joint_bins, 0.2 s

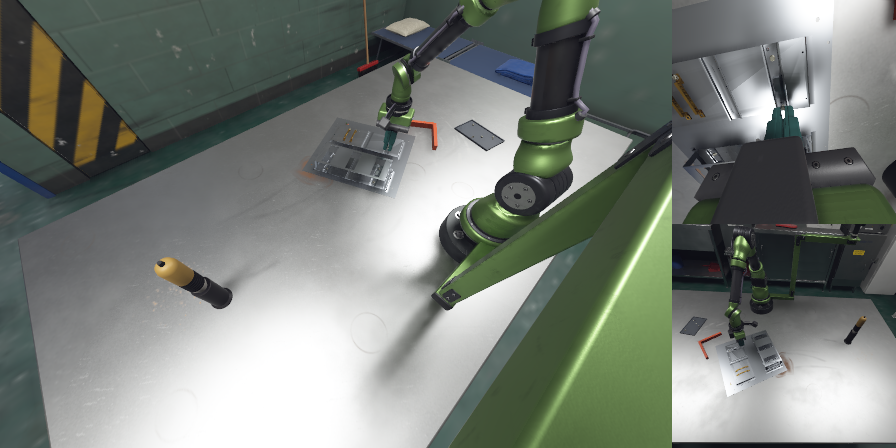R joints 7 25 -4 116 -10 44 39, 370 -74 43, 1 -2 -100, -89 -46 0, 5. Camera 31 455 531, 39 -35 -85, -66 -75 0

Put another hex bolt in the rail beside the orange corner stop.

126 130 127 129 128 124 134 0
